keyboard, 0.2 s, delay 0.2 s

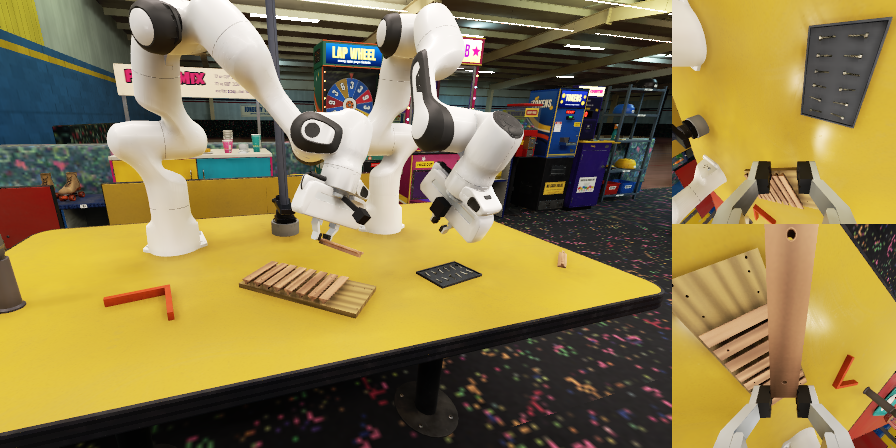R -29 253 708, -28 92 -29, -65 -40 -64, 20. L 263 247 791, -25 86 43, 44 50 -75, 22. Camera 401, 0 30 95, 100 -1 0

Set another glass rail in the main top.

R> d18 f5 w5 i1 e11 l4 x20 L> d42 f6 w13 k3 q3 l2
